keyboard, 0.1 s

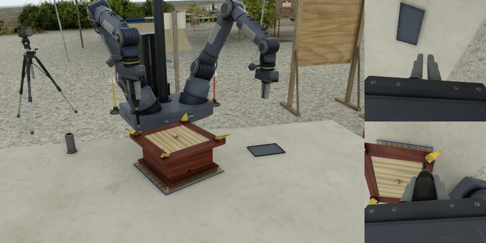R -198 340 1148, 2 100 0, -72 1 70, 31. L 367 417 1332, 0 100 0, -38 0 92, 8. Base. Camera 659, -1 37 93, 100 3 0

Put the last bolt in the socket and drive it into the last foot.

R> a3 f2 x10
